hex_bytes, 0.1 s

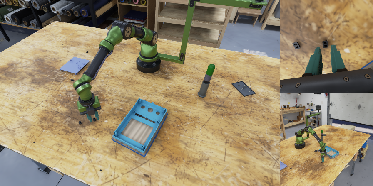R -241 686 500, 0 100 1, 92 0 38, 23. Camera 1481, -1 72 70, 100 2 0

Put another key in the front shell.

7FD7FA822800800800C08
